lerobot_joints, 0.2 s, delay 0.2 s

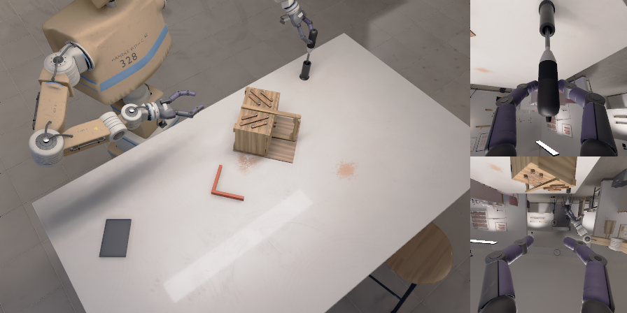R joints 83 60 -101 134 3 -14 -13, 405 -70 1097, 49 85 -19, -86 50 1, 50, tips 0 -33 146, 0 33 147. L joints 99 66 -101 72 -48 -7 15, 571 565 998, 65 10 -76, -15 99 0, 28, tips 0 22 145, 0 -23 146. Torso joints 508. Base. Camera 996 -780 2135, -28 47 -84, 85 52 0
{"right_j1.pos": 83.3, "right_j2.pos": 60.3, "right_j3.pos": -101.4, "right_j4.pos": 133.7, "right_j5.pos": 3.2, "right_j6.pos": -14.5, "right_j7.pos": -13.0, "right_grip.pos": 40, "right_thumb_x.pos": 0.0, "right_thumb_y.pos": -33.5, "right_thumb_z.pos": 145.9, "right_index_x.pos": 0.0, "right_index_y.pos": 33.0, "right_index_z.pos": 146.9, "left_j1.pos": 99.4, "left_j2.pos": 65.5, "left_j3.pos": -100.9, "left_j4.pos": 72.1, "left_j5.pos": -48.0, "left_j6.pos": -6.7, "left_j7.pos": 14.5, "left_grip.pos": 22, "left_thumb_x.pos": 0.0, "left_thumb_y.pos": 21.9, "left_thumb_z.pos": 145.1, "left_index_x.pos": 0.0, "left_index_y.pos": -22.7, "left_index_z.pos": 146.0, "t1.pos": 508.3, "forward.pos": 0.0, "left.pos": 0.0, "turn_left.pos": 0.0}

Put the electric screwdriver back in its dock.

{"right_j1.pos": 83.2, "right_j2.pos": 60.3, "right_j3.pos": -101.4, "right_j4.pos": 133.7, "right_j5.pos": 3.3, "right_j6.pos": -14.4, "right_j7.pos": -13.0, "right_grip.pos": 40, "right_thumb_x.pos": 0.0, "right_thumb_y.pos": -33.3, "right_thumb_z.pos": 145.9, "right_index_x.pos": 0.0, "right_index_y.pos": 33.0, "right_index_z.pos": 147.0, "left_j1.pos": 90.5, "left_j2.pos": 65.3, "left_j3.pos": -101.4, "left_j4.pos": 71.3, "left_j5.pos": -38.1, "left_j6.pos": -7.1, "left_j7.pos": 14.1, "left_grip.pos": 10, "left_thumb_x.pos": 0.0, "left_thumb_y.pos": -5.1, "left_thumb_z.pos": 132.2, "left_index_x.pos": 0.0, "left_index_y.pos": 18.3, "left_index_z.pos": 123.6, "t1.pos": 508.4, "forward.pos": 0.0, "left.pos": -0.1, "turn_left.pos": 0.0}
